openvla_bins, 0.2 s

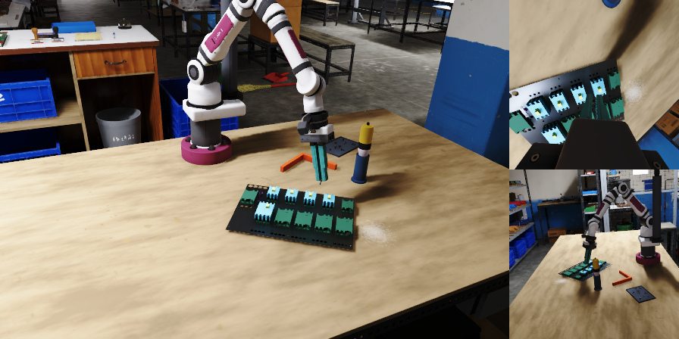R 180 18 1104, 16 95 28, 81 4 -58, 6. Camera 621, 2 -88 -47

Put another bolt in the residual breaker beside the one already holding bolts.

126 135 110 159 167 110 0
